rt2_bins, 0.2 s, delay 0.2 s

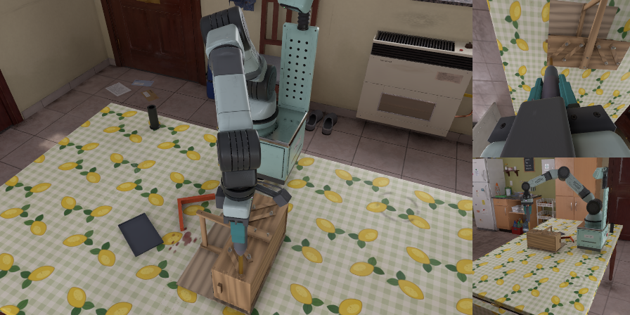R 533 157 1087, -1 0 -100, -97 -26 1, 32. Camera 1009 379 1735, -69 -33 -64, -42 91 -2

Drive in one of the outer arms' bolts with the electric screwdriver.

0 128 128 128 128 128 128 206
